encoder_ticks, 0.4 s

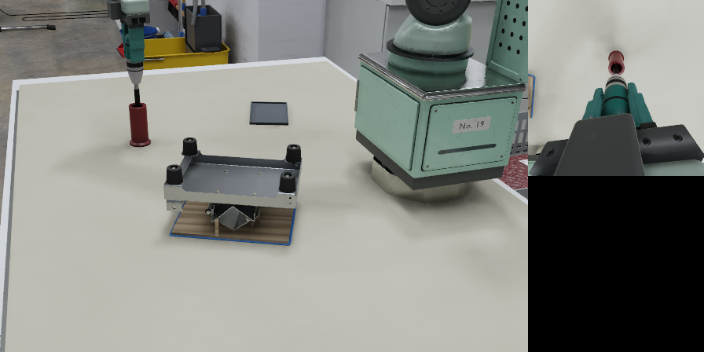R joints 31 52 0 70 0 57 -41, 521 -341 208, 1 0 -100, 17 -98 0, 35. Camera 674 1009 591, -28 -85 -45, -95 31 2
2400,2643,2050,2848,2048,2701,1583,35

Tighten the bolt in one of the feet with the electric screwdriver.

2357,2538,2045,2927,2052,2726,1640,0
